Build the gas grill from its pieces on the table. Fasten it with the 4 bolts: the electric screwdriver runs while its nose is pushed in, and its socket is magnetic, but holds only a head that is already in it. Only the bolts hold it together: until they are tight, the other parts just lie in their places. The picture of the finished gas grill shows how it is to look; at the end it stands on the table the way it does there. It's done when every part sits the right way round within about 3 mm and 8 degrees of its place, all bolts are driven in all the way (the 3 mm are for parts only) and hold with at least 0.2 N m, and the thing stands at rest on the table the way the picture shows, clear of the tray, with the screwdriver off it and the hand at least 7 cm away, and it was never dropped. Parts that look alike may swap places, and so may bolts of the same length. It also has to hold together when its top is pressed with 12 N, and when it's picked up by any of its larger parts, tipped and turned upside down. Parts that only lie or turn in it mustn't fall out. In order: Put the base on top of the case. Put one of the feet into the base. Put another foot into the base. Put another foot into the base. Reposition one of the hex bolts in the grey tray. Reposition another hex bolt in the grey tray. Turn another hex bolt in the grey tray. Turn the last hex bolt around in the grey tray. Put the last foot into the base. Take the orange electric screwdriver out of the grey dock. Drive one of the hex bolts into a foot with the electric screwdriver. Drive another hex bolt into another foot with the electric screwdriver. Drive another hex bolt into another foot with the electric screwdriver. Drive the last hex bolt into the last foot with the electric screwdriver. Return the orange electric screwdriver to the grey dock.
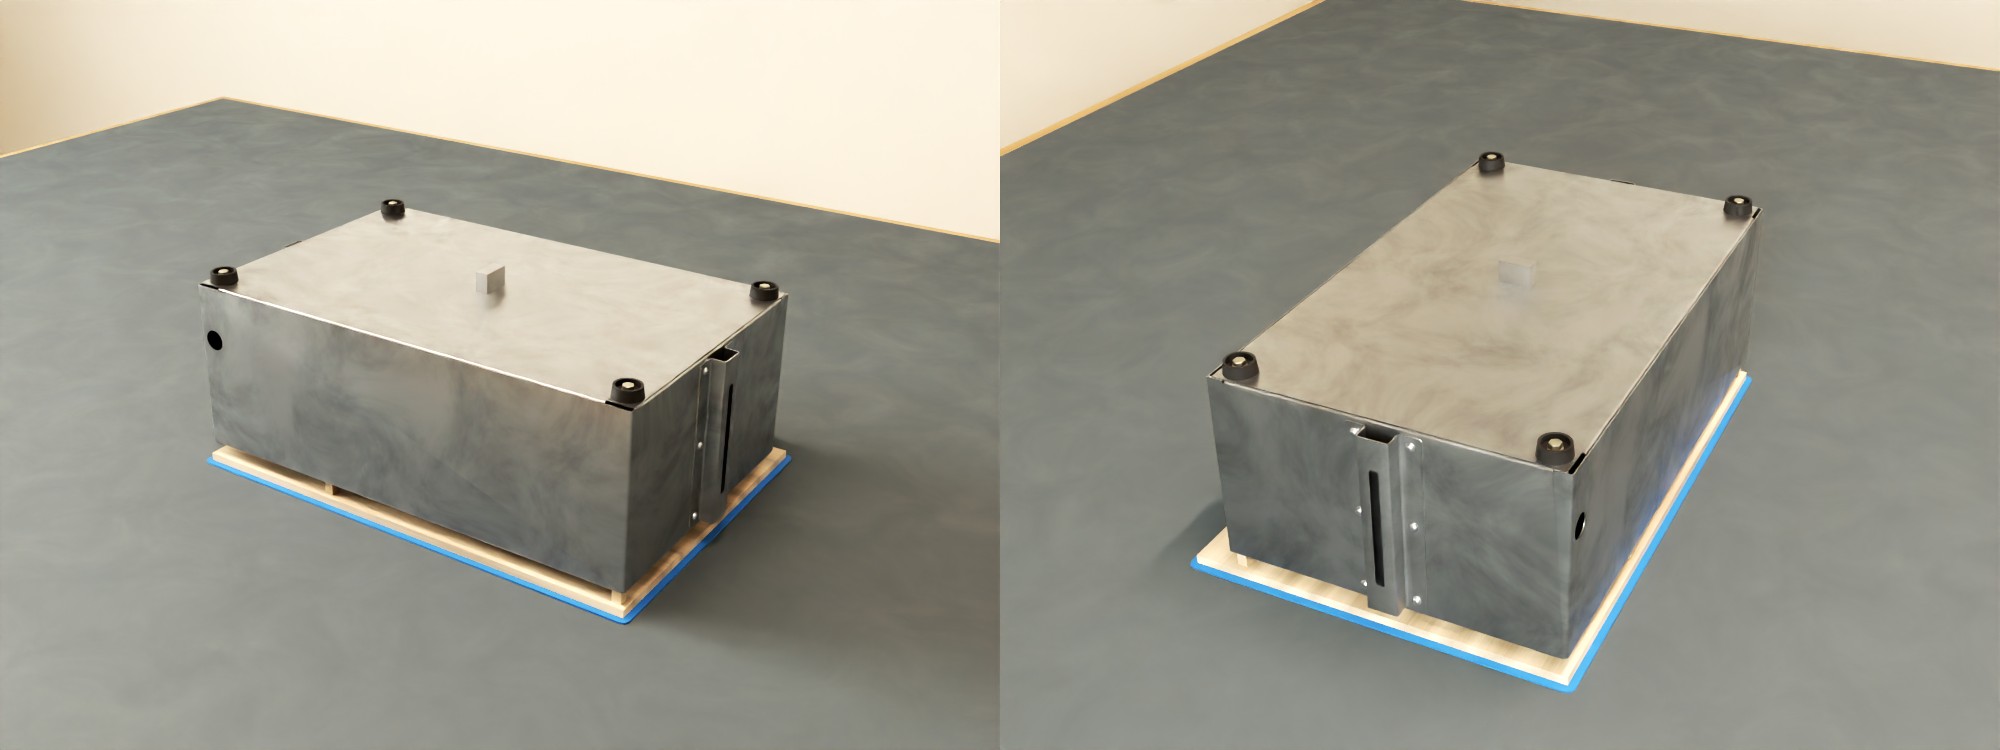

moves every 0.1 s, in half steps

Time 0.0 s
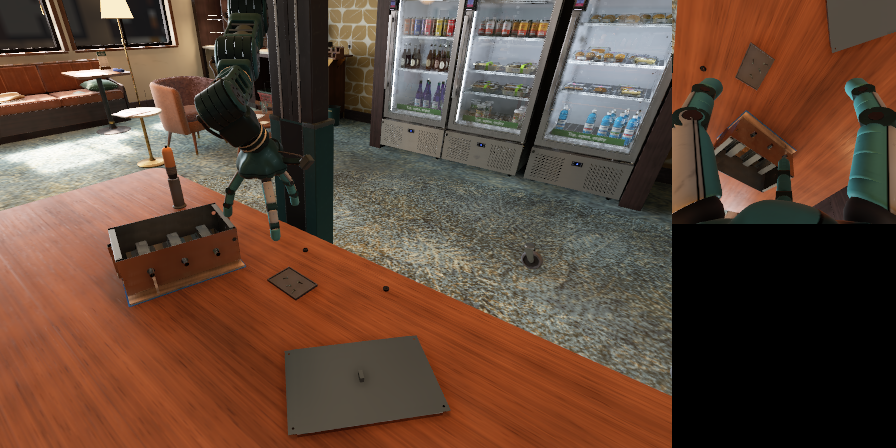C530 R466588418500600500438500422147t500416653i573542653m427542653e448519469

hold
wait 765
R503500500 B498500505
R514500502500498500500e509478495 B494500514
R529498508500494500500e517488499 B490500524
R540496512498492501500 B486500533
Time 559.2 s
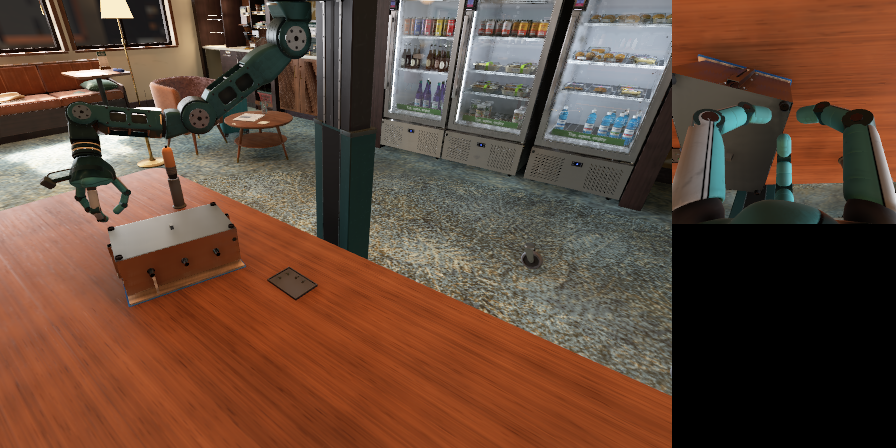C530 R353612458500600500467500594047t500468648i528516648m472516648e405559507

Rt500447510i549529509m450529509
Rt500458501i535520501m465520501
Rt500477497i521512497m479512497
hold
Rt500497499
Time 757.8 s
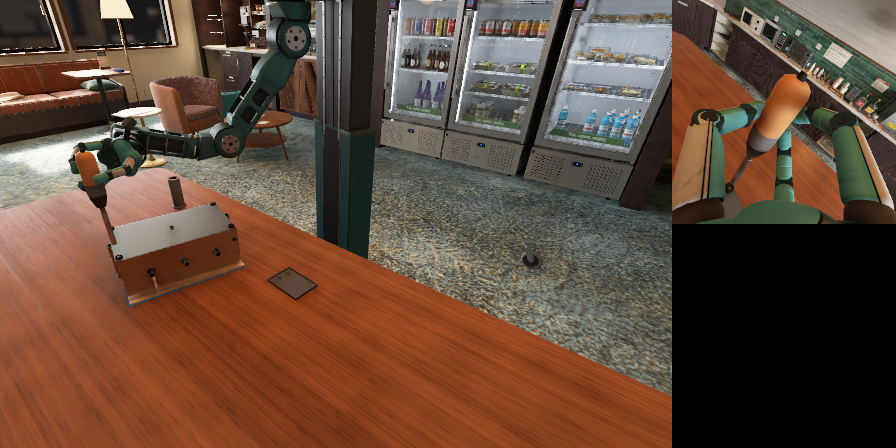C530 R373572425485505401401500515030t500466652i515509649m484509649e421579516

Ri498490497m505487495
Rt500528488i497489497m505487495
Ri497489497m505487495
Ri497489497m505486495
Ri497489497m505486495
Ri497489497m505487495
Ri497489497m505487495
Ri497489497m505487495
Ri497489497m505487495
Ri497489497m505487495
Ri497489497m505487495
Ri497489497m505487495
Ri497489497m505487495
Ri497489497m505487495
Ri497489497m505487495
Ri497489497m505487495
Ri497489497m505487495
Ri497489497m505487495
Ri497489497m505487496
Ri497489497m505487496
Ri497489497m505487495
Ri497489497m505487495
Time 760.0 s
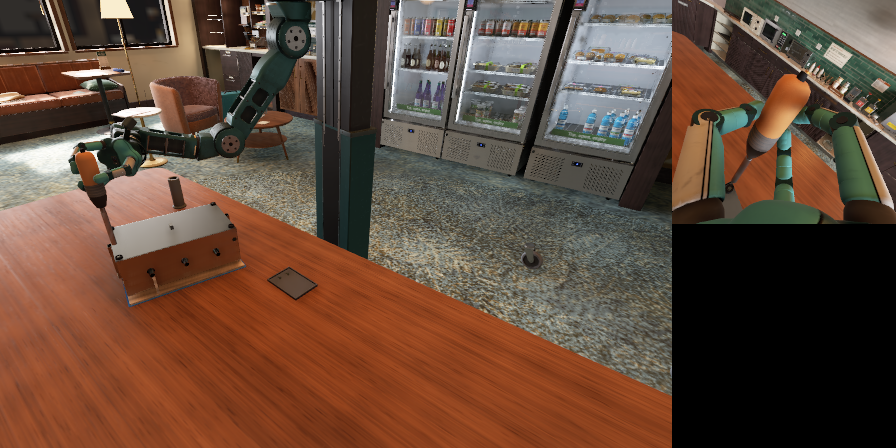C530 R373572425485505401401500515030t500466652i515509649m484509649e421579516

Rt500527488i498490497m505487495
Ri498490497m504487495
Ri498490497m504487495
Ri498490497m505487495
Rt500528488i497489497m505487495
Rt500529487i496489496m506486495
Ri496489496m506486495
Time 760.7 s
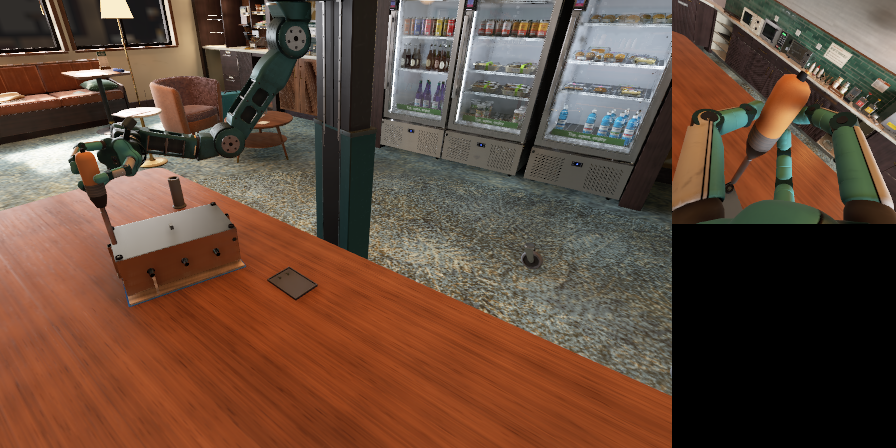C530 R373572425485505401401500515030t500466652i515509648m484509649e421579516

Ri496489497m506486495
Ri497489497m506486495
Ri497489497m506486495
Ri497489497m505486495
Rt500528488i497489497m505487495
Ri497489497m505487495
Ri497489497m505487495
Ri497489497m505487495
Ri498489497m505487495
Rt500527488i498489497m505487495
Ri498489497m505487495
Ri498489497m505487495
Ri497489497m505487495
Rt500528488i497489497m505487495
Ri497489497m505487495
Ri497489497m505487495
Ri497489497m505487495
Ri498489497m505487495
Rt500527488i498489497m505487495
Ri498489497m505487495
Ri498489497m505487495
Ri497489497m505487495
Rt500528488i497489497m505487495
Ri497489497m505487495
Ri497489497m505487495
Ri497489497m505487495
Ri498489497m505487495
Rt500527488i498489497m505487495
Ri498489497m505487495
Ri498489497m505487495
Ri497489497m505487495
Rt500528488i497489497m505487495
Ri497489497m505487495
Ri497489497m505487495
Ri497489497m505487495
Rt500527488i498489497m505487496
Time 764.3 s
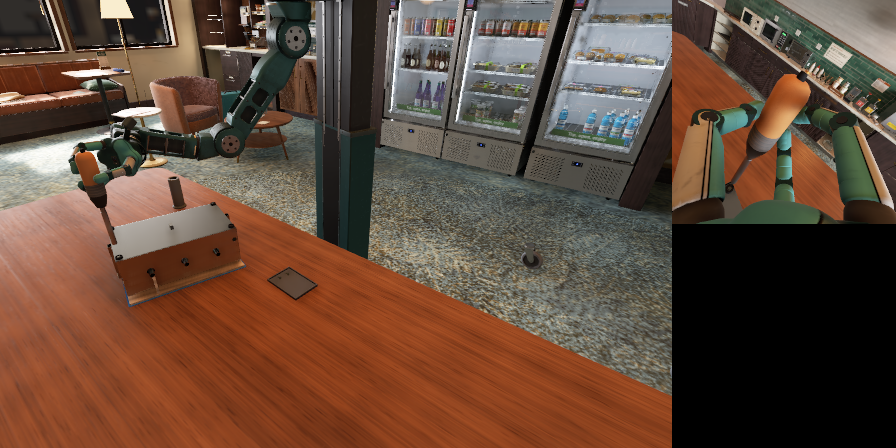C530 R373572425485505401401500515030t500466652i515509649m484509649e421579516

Ri498489497m505487496
Ri498489497m505487495
Ri498489497m505487495
Ri498489497m505487495
Ri498490497m504487495
Ri498490497m504487495
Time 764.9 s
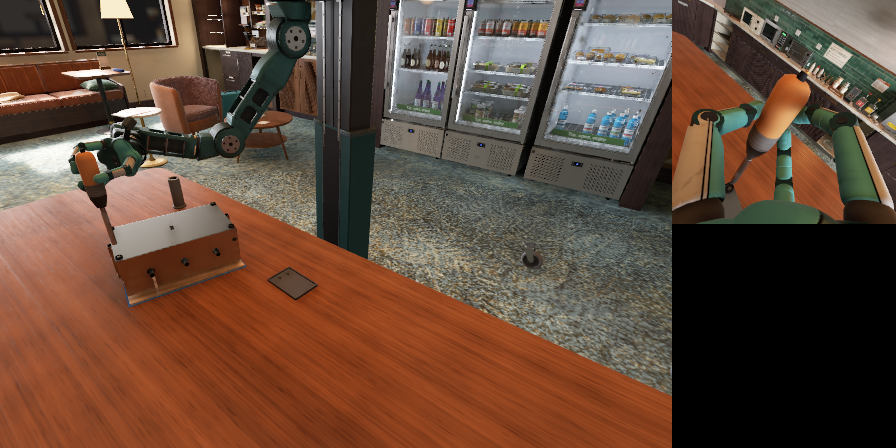C530 R373572425485505401401500515030t500466652i515509649m484509649e421579516

Ri498490497m504487495
Ri497489497m505487495
Rt500528487i496489496m506487495
Rt500529487i496488496m506486495
Ri496488496m506486495
Ri496488496m506486495
Ri496488497m506486495
Ri497489497m506486495
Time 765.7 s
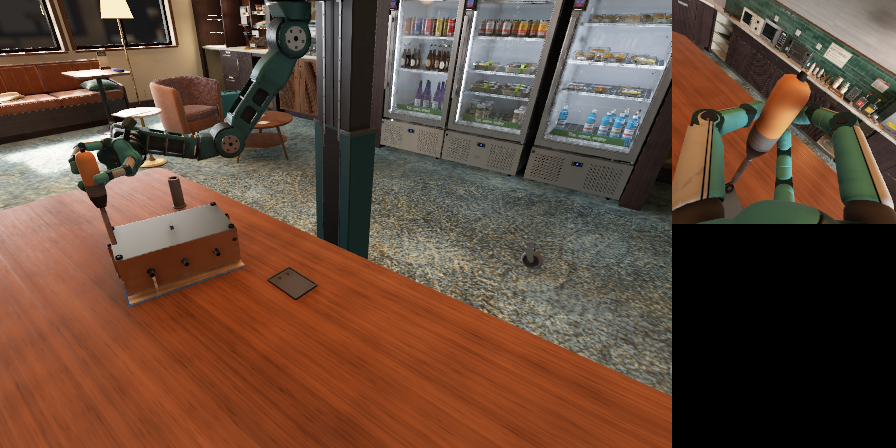C530 R373572425485505401401500515030t500467652i515509649m484509649e421579516

Ri497489497m506486495
Rt500528488i497489497m505487495
Ri497489497m505487495
Ri497489497m505487495
Ri498489497m505487496
Rt500527489i498489497m505487496
Ri498489497m505487496
Ri498490497m505487495
Rt500526489i498490497m504488495
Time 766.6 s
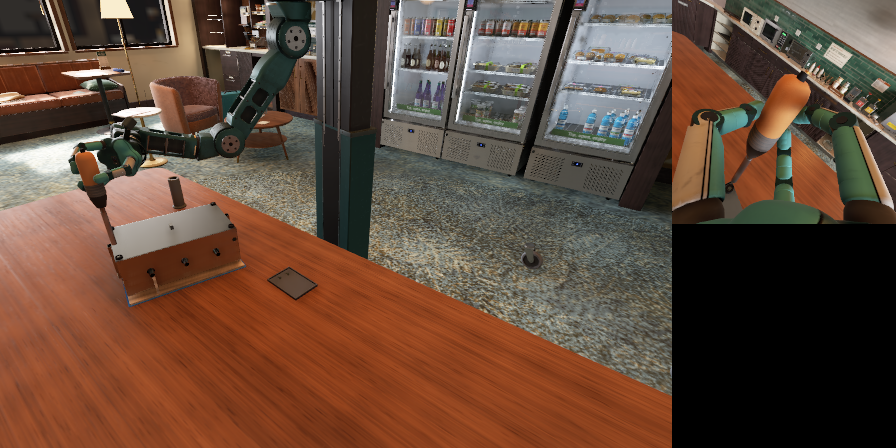C530 R373572425485505401401500515030t500466652i515509649m484509649e421579516

Ri498490497m504488495
Ri498490497m504488496
Rt500527489i497489497m505487496
Rt500528488i496489496m506487495
Ri496489497m506487495
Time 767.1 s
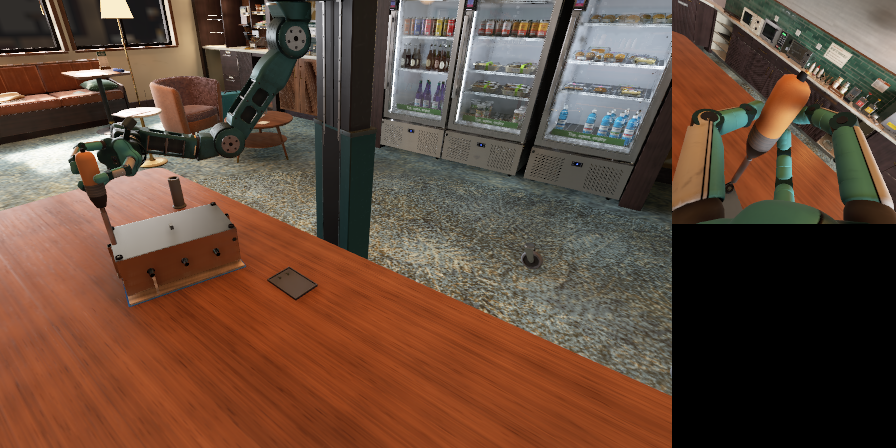C530 R373572425485505401401500515030t500466652i515509649m484509649e421579516

Ri497489497m506487495
Ri497489497m505487495
Rt500527488i498489497m505487495
Ri498489497m505487495
Ri498489497m505487496
Ri498489497m505487496
Ri498489497m505487496
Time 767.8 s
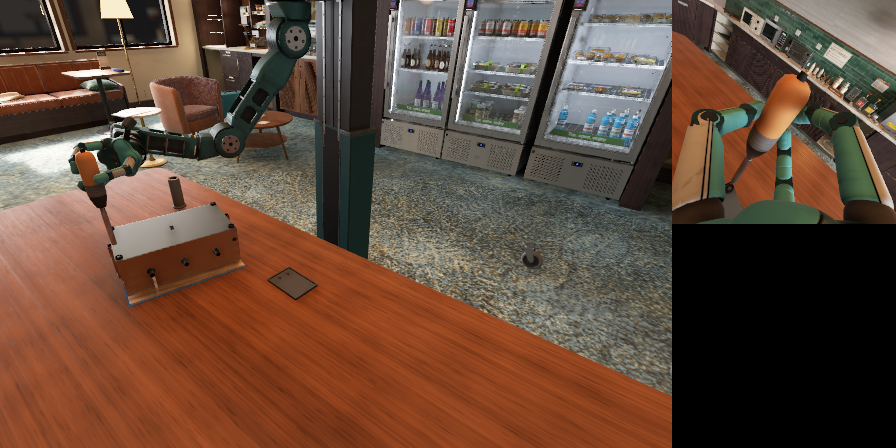C530 R373572425485505401401500515030t500466652i515509649m484509649e421579516

Ri498489497m505487495
Rt500527489i498490497m505487495
Rt500526489i498490497m504488495
Ri498490497m504488495
Ri498490497m504488495
Rt500527488i497489497m505487495
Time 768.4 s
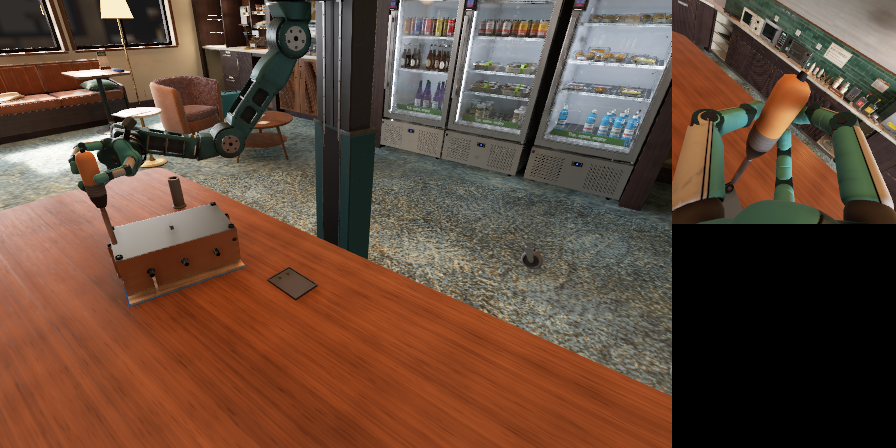C530 R373572425485505401401500515030t500466652i515509649m484509649e421579516

Rt500528487i496489496m506487495
Rt500529487i496489496m506486495
Ri496489496m506486495
Ri496488496m507486495
Ri496489496m506486494
Ri496489496m506486494
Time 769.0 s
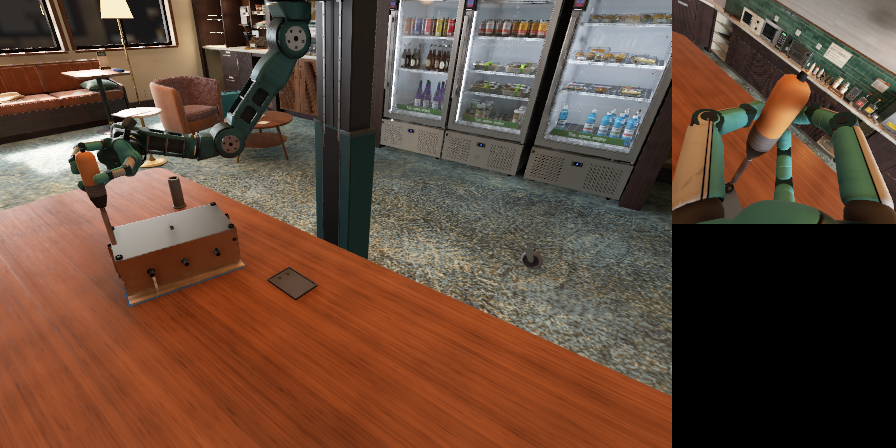C530 R373572425485505401401500515029t500467652i515509648m484509649e421579516

Ri497489497m506486495
Ri497489497m505486495
Ri497489497m505486495
Ri497489497m506486495
Rt500528488i497489497m505487495
Ri497489497m505487495
Ri497489497m505487495
Ri497489497m505487495
Ri497489497m505487495
Ri497489497m505487495
Ri497489497m505487495
Ri497489497m505487495
Ri497489497m505487495
Ri497489497m505487495
Rt500527488i497489497m505487495
Ri498489497m505487495
Ri498489497m505487495
Rt500528488i497489497m505487495
Ri497489497m505487495
Ri497489497m505487495
Ri497489497m505487495
Ri497489497m505487495
Ri497489497m505487495
Ri497489497m505487495
Ri497489497m505487495
Rt500527488i498489497m505487495
Ri498489497m505487495
Ri497489497m505487496
Rt500528488i497489497m505487495
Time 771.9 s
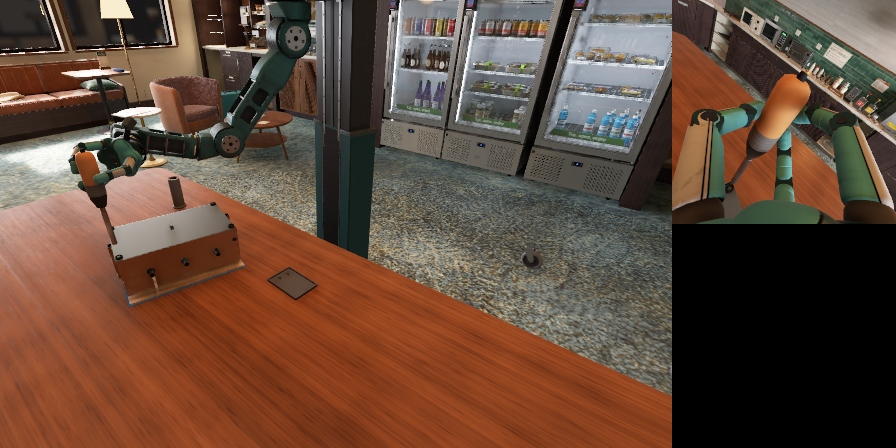C530 R373572425485505401401500515030t500466652i515509649m484509649e421579516

Ri497489497m505487495
Ri497489497m505487495
Rt500527488i497489497m505487495
R510498497500498500500i498489497m505487495
R522500493503496500500i498489497m505487496
R547506488508492501500i497489496m505487495
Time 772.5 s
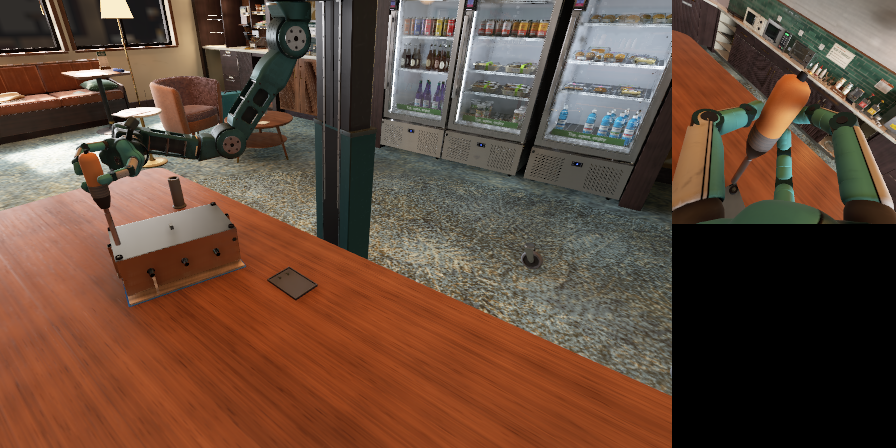C530 R376572424487507401401500513030t500467652i515509649m484509649e422580516

R569510484512488503500i497489497m505487495
R585512481514486504500i498489497m505487495
R592516481517486505500t500528488i497489497m505487495
R593520482519486505500i497489497m505487495
R592524483521484507500i497489497m505487495
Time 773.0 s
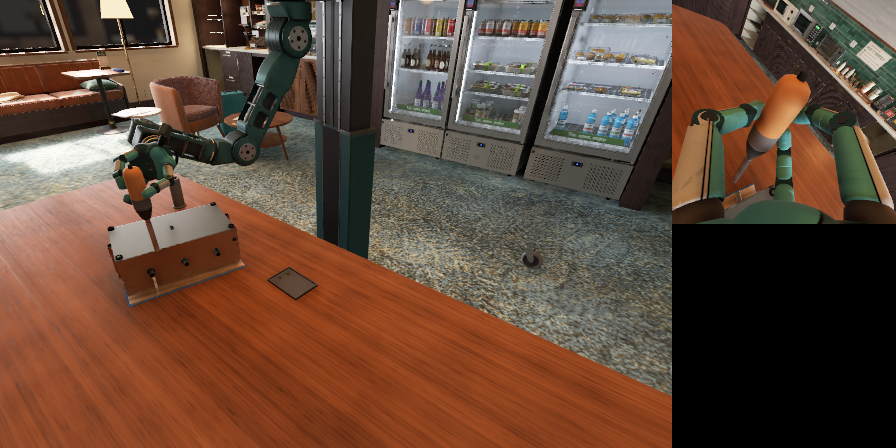C530 R401578419499523403400494499030t500467652i515509649m484509649e431585514

R593530485521484507500i497489497m505487495
R591534486519484505500i497489497m505487495
R590536488519484505500i498489497m505487495
R588538489521484507500t500527488i498489497m505487495
R588540492521484507500i498489497m505487495
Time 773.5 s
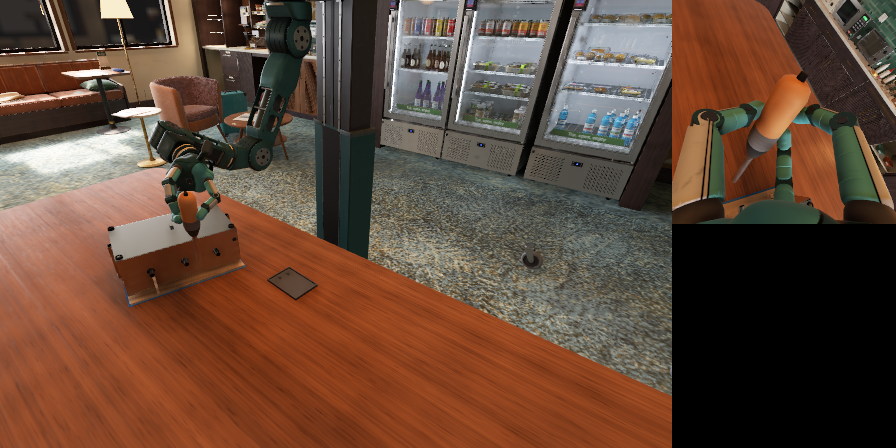C530 R426589416511542410402489483030t500467652i515509649m484509649e441588511

R590540495519484508500i498489497m505487495
R590540498519484508500i497489497m505487495
R588538499522486508500t500528488i497489497m505487495
R588540502522486508500i497489497m505487495
R590540500519486508500i497489497m505487495
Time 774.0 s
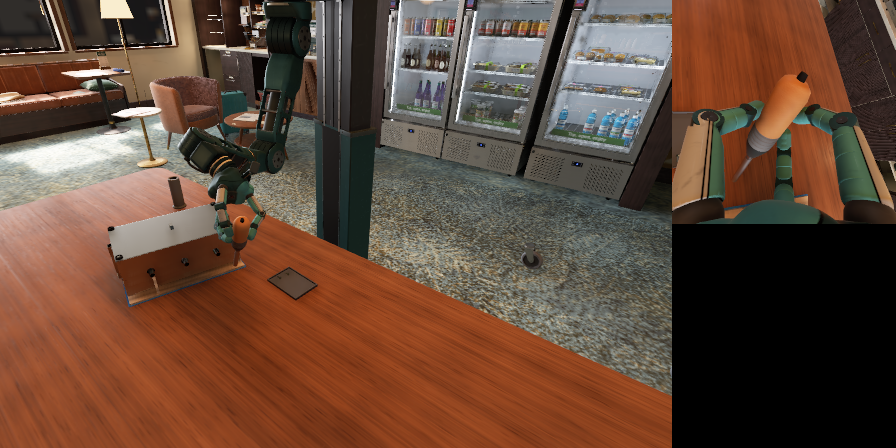C530 R451601416518559422407486467030t500467652i515509649m484509649e450590509

R591538499519486508500i498489497m505487495
R590536498522486508500t500527488i498489497m505487495
R592536496522486508500i498489497m505487495
R590536495522486508500i498489497m505487495
R592536496523486510500i498489497m505487495
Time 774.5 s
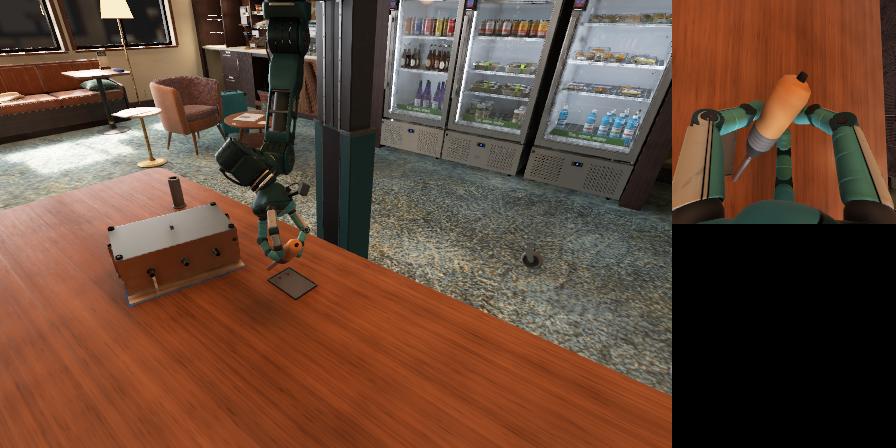C530 R476613415521576438413486453030t500467652i515509649m484509649e459589504

R590538498523486510500t500528488i497489497m505487495
R581540499522486508500i497489497m505487495
R565540502518488506500i498489497m505487495
R539536505511492504500i498489497m505487495
R514530504i498489497m505487495
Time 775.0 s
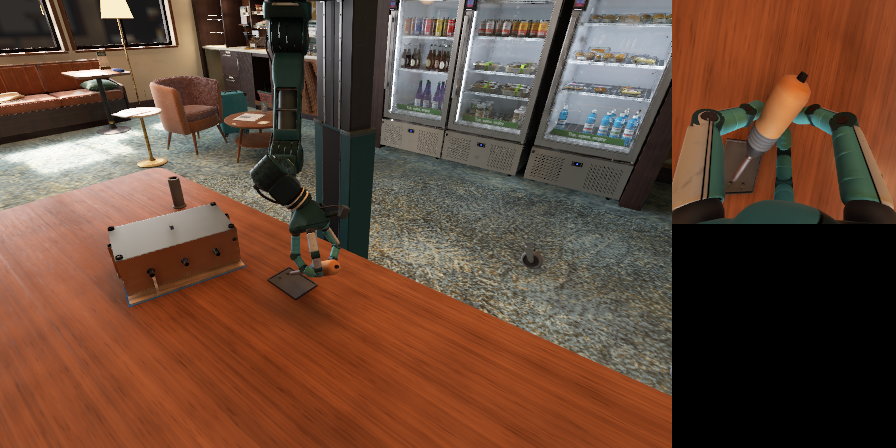C530 R494624415521586453419488442030t500467652i515509649m484509649e467585497

R500526503t500527488i498489497m505487495
R495524504i498489497m505487495
R495514504i498489497m505487495
R497504505i497489497m505487495
R497500505t500528488i497489497m505487496
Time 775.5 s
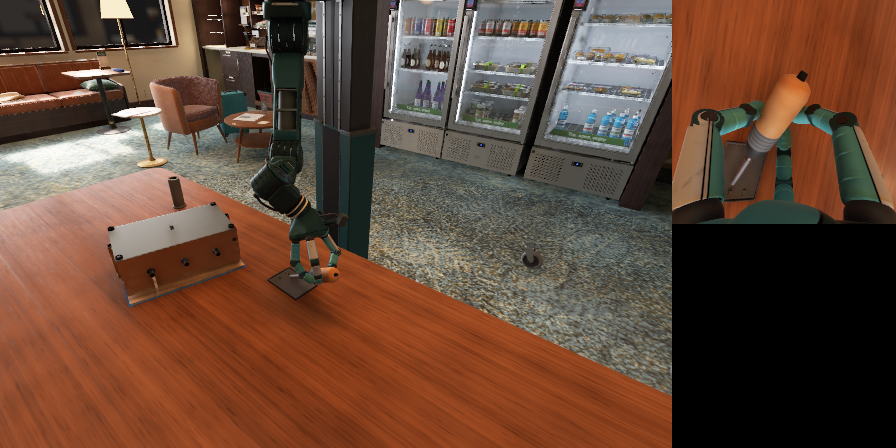C530 R493629416521585453419488442030t500467652i516509649m484509649e467586499

Ri497489497m505487496
Ri497489496m505487495
Rt500527488i497489496m505487495
Ri497489497m504488496
Rt500527489i498489497m504488496
Ri497489497m504488496
Ri497489497m504488496
Ri497489497m504488496
Ri498489497m504488496
Rt500526489i498489497m504488496
Ri498490496m504488496
Ri498490497m503489497
Ri498490496m503489496
Rt500527489i497489497m505488496
Rt500527488i497489496m505488495
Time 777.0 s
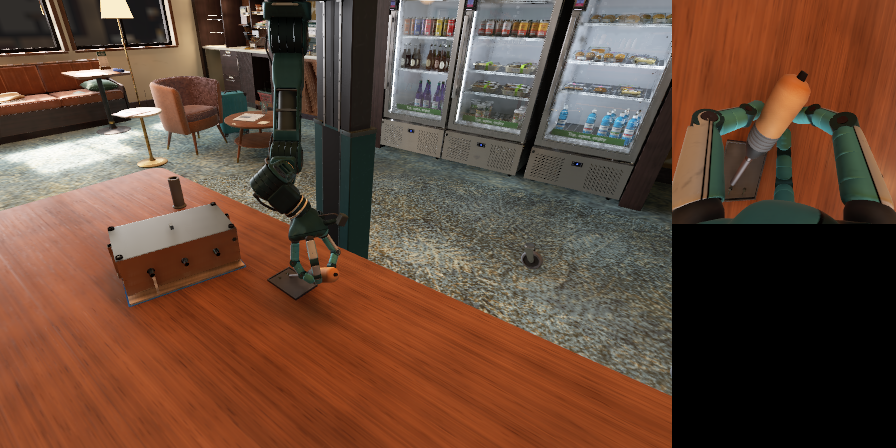C530 R493629417521586453419488442030t500467652i516509649m484509649e467586499

Rt500528488i496488496m505487495
Ri496488496m505487495
Ri496488496m505487496
Ri496488496m505487496
Ri497488497m505487496
Ri497488497m505487496
Ri497488496m505488495
Rt500527488i497489496m504488495
Rt500526489i498489496m504488496
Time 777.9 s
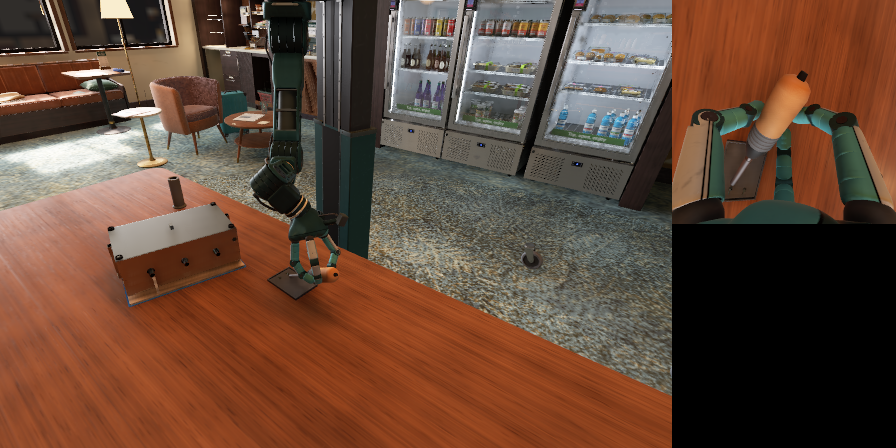C530 R493629417521586453419488442030t500467652i515509649m484509649e467586499

Ri498489497m504489497
Rt500527488i497489496m505488496
Rt500528488i496488496m505487495
Ri496488496m505487495
Ri497488496m505488496
Ri497488496m504488496
Rt500527488i497488496m504488496
Ri497489496m504488496
Ri497489496m504488496
Ri497488496m504488496
Ri497488496m505488496
Rt500528488i497488496m505488496
Ri497488496m505488496
Ri497488496m505488496
Ri497488496m504488496
Rt500527488i497488496m504488496
Ri497488496m504488496
Ri497488496m504488496
Ri497488496m505488496
Ri497488496m505488496
Ri497488496m505488496
R498498501i497488496m505488496
R495498504i497488496m504488496
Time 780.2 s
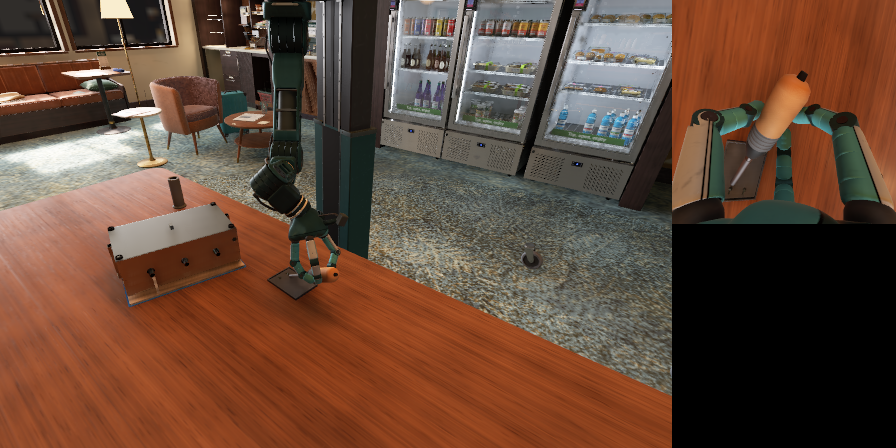C530 R493629417521586453419488442030t500467652i515509649m484509649e467586499

R495498507i497488496m504488496
R495498507i497488496m504488496
R493498508i497488496m505488496
R493498508i497488496m505488496
R495498507i497488496m505488496
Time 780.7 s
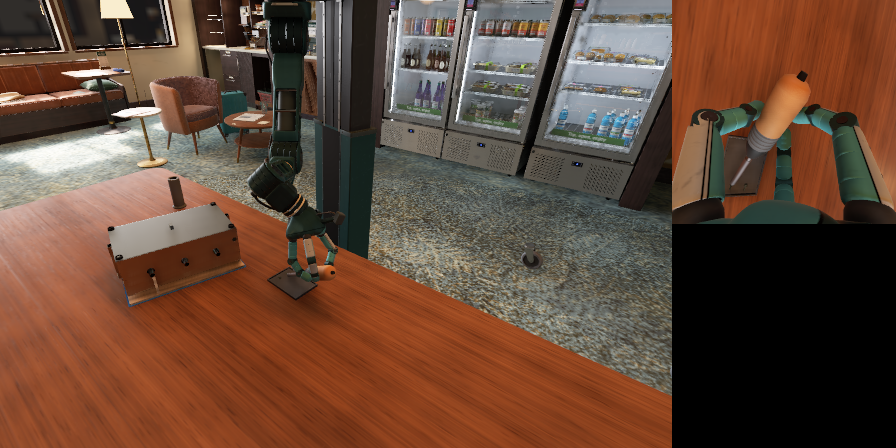C530 R491629418521586453419488442030t500467652i515509649m484509649e466587501

R495498507i497488496m504488496
R495498507i497488496m504488496
R495498507i497488496m504488496
R495498507i497488496m505488496
R495498507i497488496m505488496
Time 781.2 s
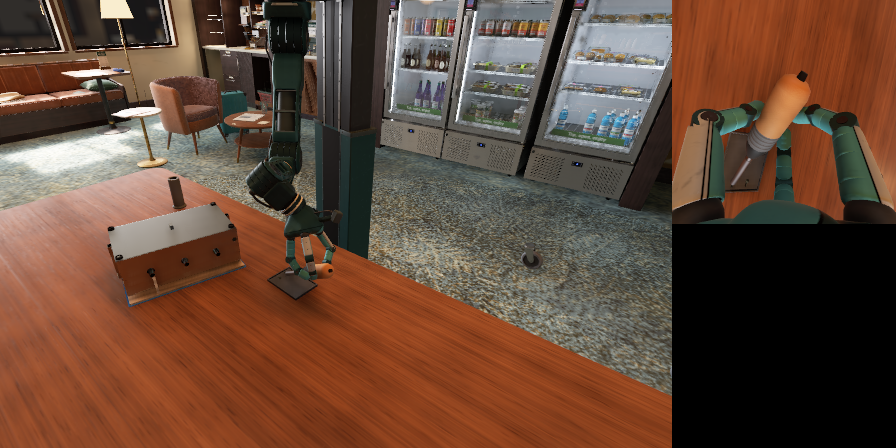C530 R490629420521585453419488442030t500467652i515509649m484509649e466588502

R496498508i497488496m505488496
R496498508i497488496m504488496
R495498507i497488496m504488496
R492498506i497488496m504488496
R493500508i497488496m504488496
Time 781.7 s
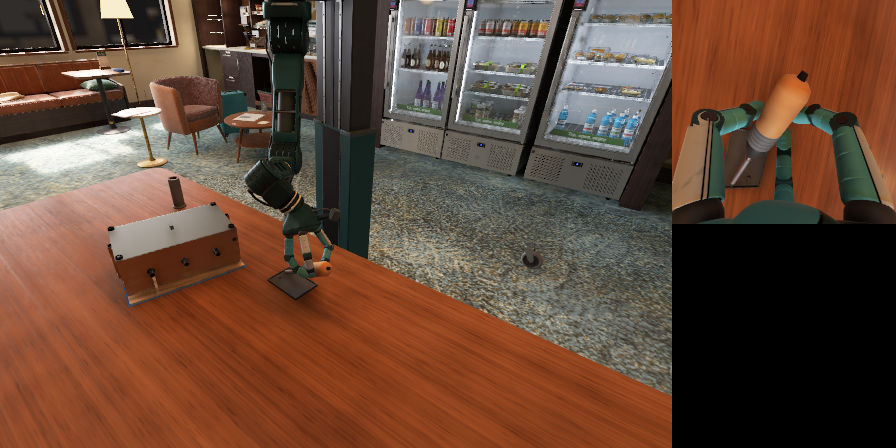C530 R489628421522585452419488442030t500467652i516509649m484509649e465589503

R501500502t500524492i485492491m515491491
hold
Rt500525491
Ri488493492m513492492
hold
hold
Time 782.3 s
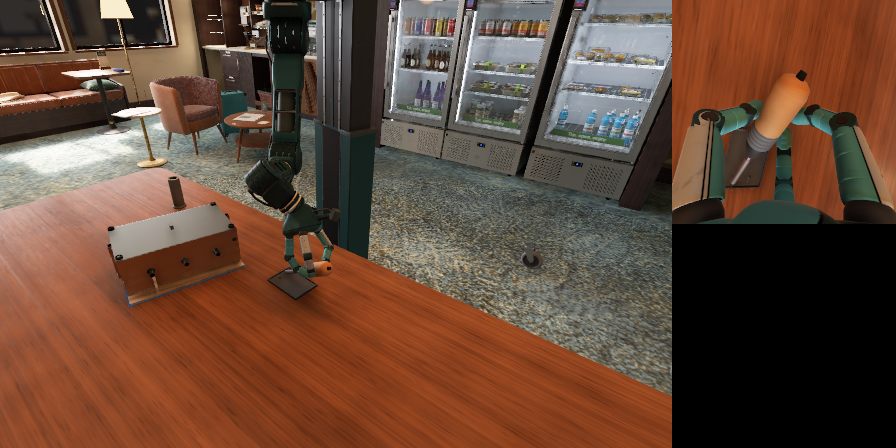C530 R489629421521585453419488442028t500466652i514508648m485509648e466589503

Rt500525491i489493494m512493493
Rt500524491i490493494m511493493
Rm511493494
Ri490494494m510493494
Rm510493494
R498500501m510493494
Rm510493494
R498504501504500502500m510493494
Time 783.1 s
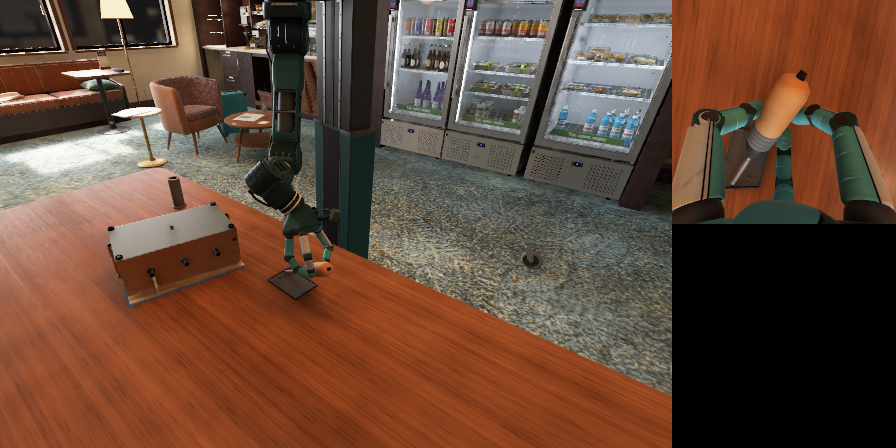C530 R489629421521586453419488442029t500466652i515508648m485509648e466589503

R502510496508500507500i491493494m510493494
R505516493510500510500i491493495m510493494
R507518492513500510500i491493495m510493494
R505514496511500507500i491493495m510493494
Ri491493494m510493494
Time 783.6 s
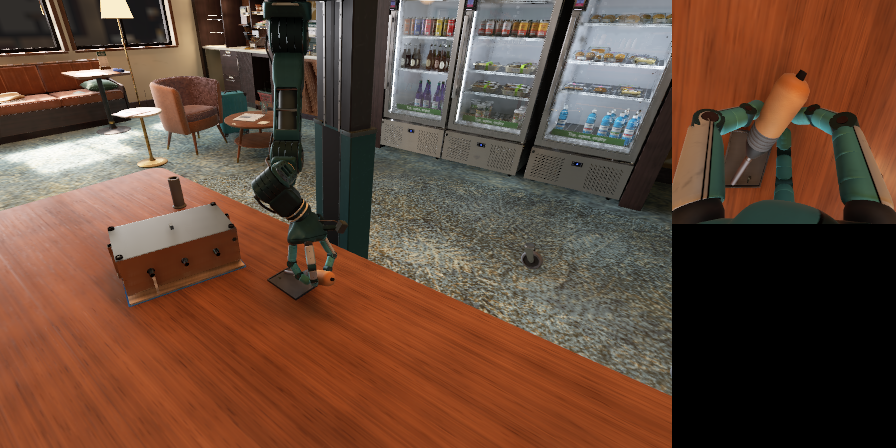C530 R490633419515591461420488441029t500466652i515509648m485509648e467585497

R498498501i491493495m510493495
R500494500i491493495m509493495
R503492498i491493495m509492495
R508488491i491493495m509492494
R512484486i492493495m509492494
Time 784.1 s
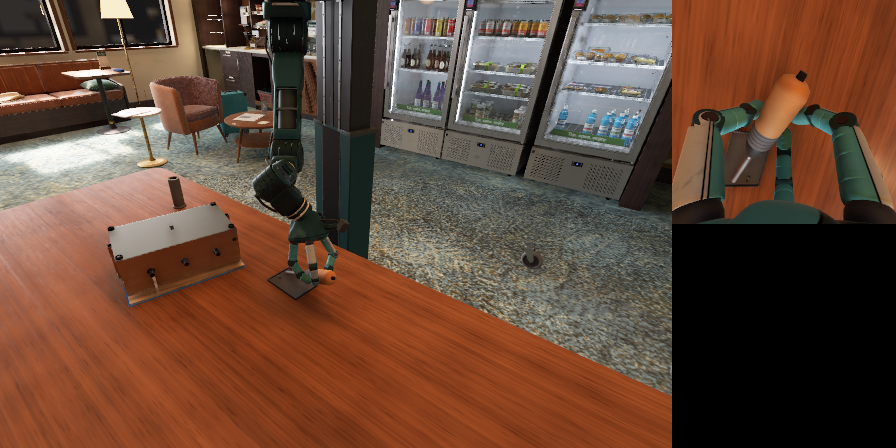C530 R491631418515591461420488441029t500466652i515508648m485509648e468585496

R513484484i492493495m509492494
R510486490i493493496m509492495
R505492496501500502500i493493496m509492495
Ri493493496m509492495
Ri493493496m509492494
Rt500523491i494494496m508492494
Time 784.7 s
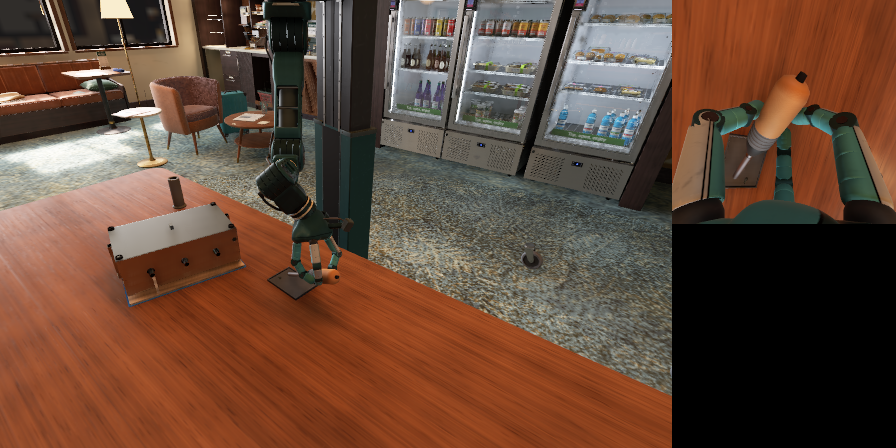C530 R493629416514591461420487441029t500466652i514508648m485509649e469583494

Ri494494497m508492495
Ri494494497m508492495
Ri494493497m508492495
Ri494493496m508492494
Ri494493496m508492494
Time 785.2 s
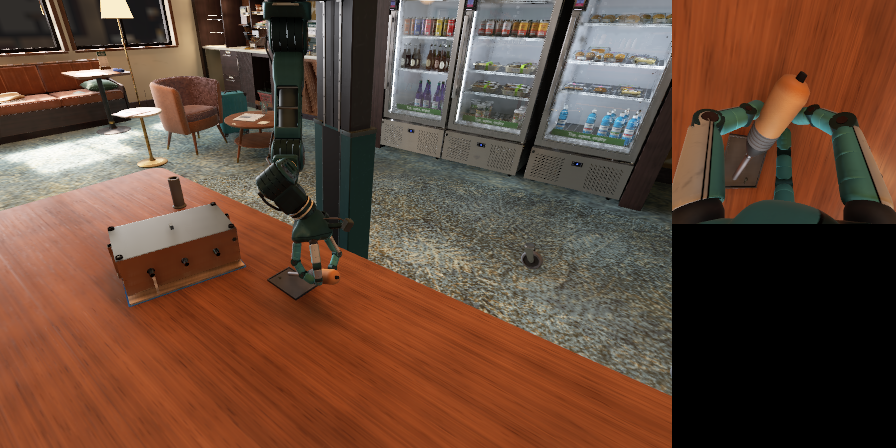C530 R493629416514591461420487441029t500466652i515508648m485509649e469583494

Ri494493496m508492495
Ri494493497m508492495
Rt500524491i494493497m508491495
Ri494493497m508491495
Ri494493496m508491495
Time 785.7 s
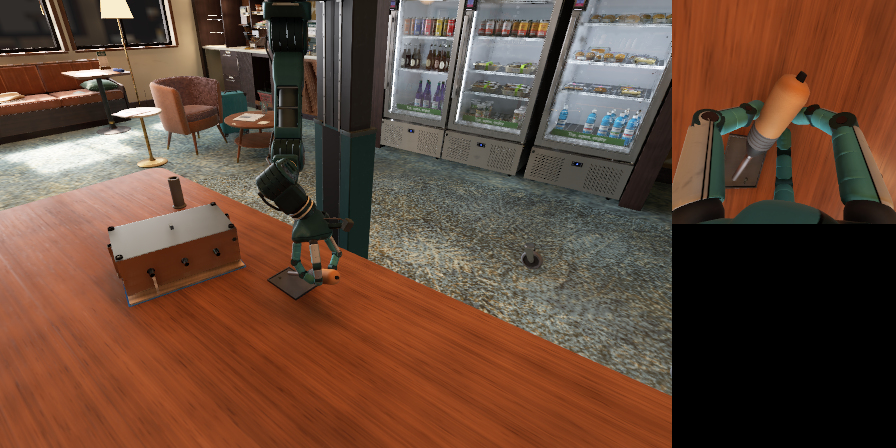C530 R493630416514591461420487441029t500466652i515508648m485509649e469583494

Ri494493496m507491495
Rt500523491i495493497m507491495
Ri496494497m507491495
Ri496494497m506491495
Ri496494497m506491495
Ri496493497m506491495
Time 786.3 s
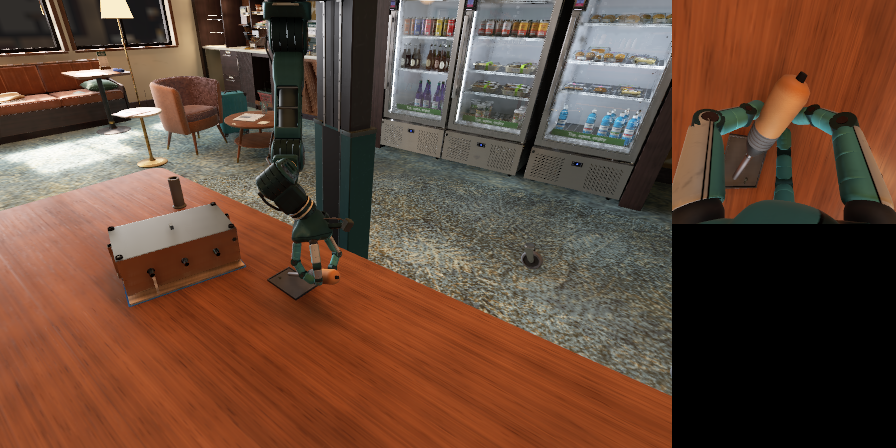C530 R493629416514591461420487441029t500466652i515509648m484509649e469583494

Ri495493497m507491495
Rt500524491i495493497m507491495
Ri495493497m507490495
Ri495493497m507490495
Ri495493497m507490495
Ri495493497m507490495
Ri496493497m507491495
Ri496493497m507491495
Ri496493497m506491495
Ri496493497m506491495
Ri496493497m506491495
Ri496493497m506490495
Ri496493497m507490495
Rt500524490i496493497m507490495
Ri496493498m507490495
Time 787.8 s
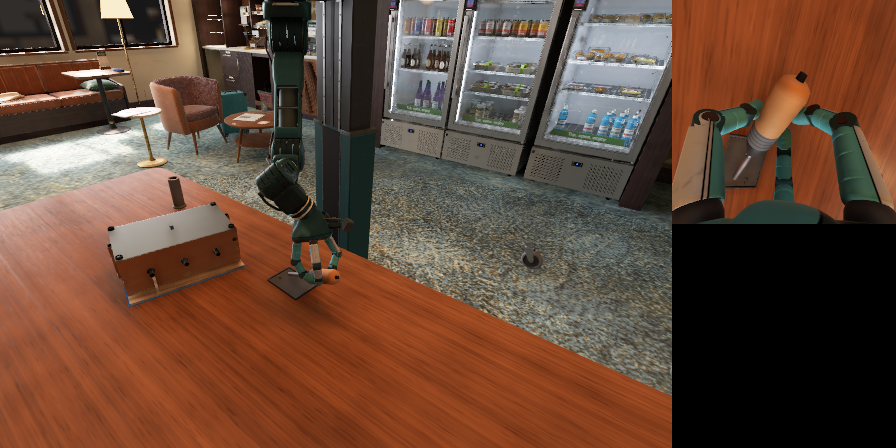C530 R493629416514591461420487441029t500466652i515508648m484509649e469583494

Ri496493498m507490495
Ri496493498m507490495
Ri496493497m507490495
Ri496493497m506490495
Ri496493497m506490495
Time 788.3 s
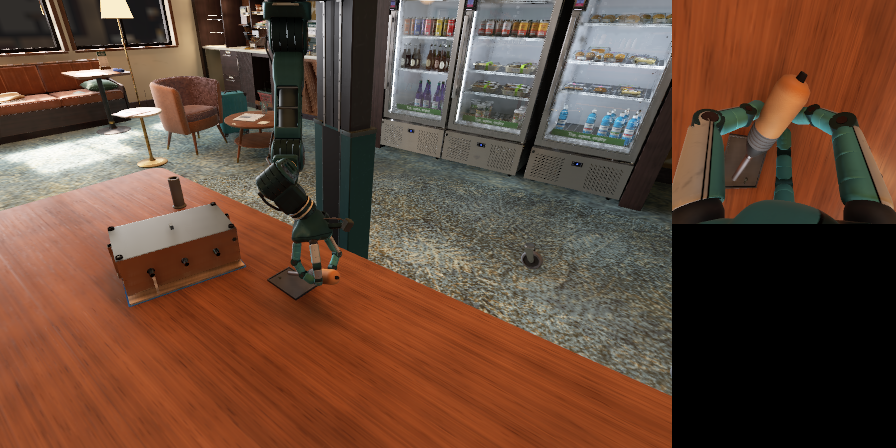C530 R493629416514591461420487441029t500466652i515509648m484509649e469583494

Ri497493498m506490496
Ri497493498m506490496
Ri497493498m506490496
Ri497494498m506490495
Rt500523491i498494498m505490495
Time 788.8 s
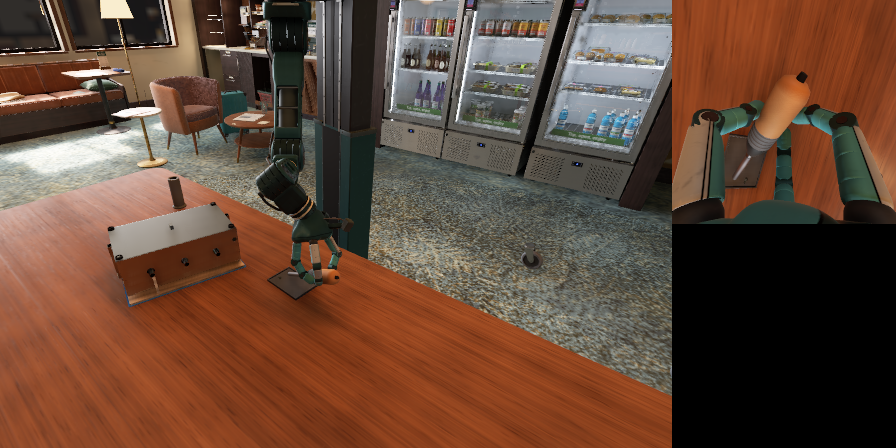C530 R493630416514591461420487441029t500466652i515509649m484509649e469583494

Ri498494498m505491495
Ri498494498m504491496
Ri498494498m505491496
Rt500524490i497493498m506490495
Ri497493498m506490495
Ri497493498m506490495
Ri497493498m506490495
Ri497493498m506490495
Ri497493498m506490495
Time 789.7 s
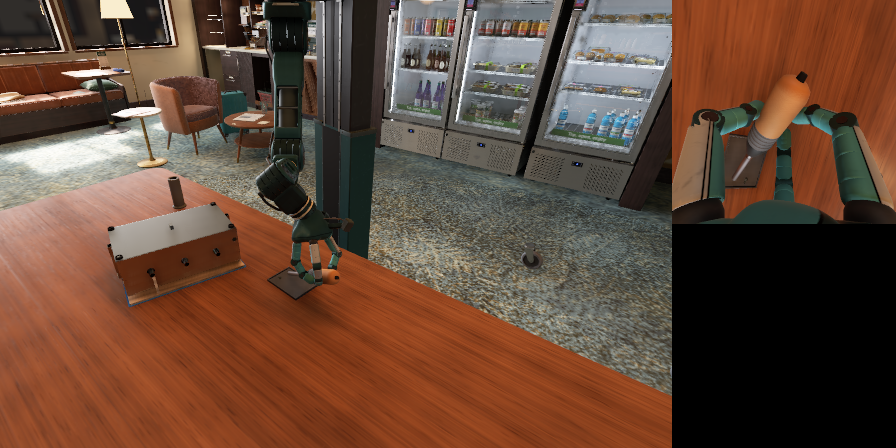C530 R493630416514591461420487441029t500466652i515509649m484509649e469583494

Ri497493498m506490495
Ri497493498m506490495
Ri497493498m506490495
Ri497493498m506490495
Ri497493498m506490495
Ri497494498m506490495
Ri497494498m505490495
Ri497494498m505490495
Ri498494498m505490495
Ri497494498m505490496
Ri497493498m506490496
